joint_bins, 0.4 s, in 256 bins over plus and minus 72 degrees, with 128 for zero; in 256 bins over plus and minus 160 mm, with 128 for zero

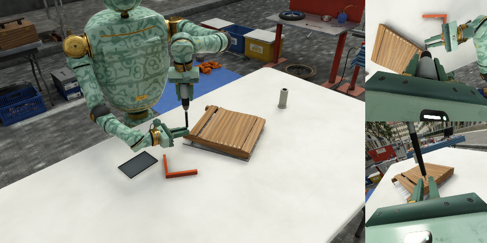R joints 37 -2 -20 68 113 -85 124, 520 81 141, -1 99 -11, 100 1 0, 14. L joints 99 21 -75 85 139 -133 84, 522 89 303, 0 0 -100, -50 -87 0, 36. Torso joints 303. Base. Camera 1468 -292 893, -77 30 -57, 40 92 -6

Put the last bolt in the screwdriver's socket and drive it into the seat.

127 133 129 132 133 125 130 32 127 137 128 143 130 129 134 61 127 128 128 128
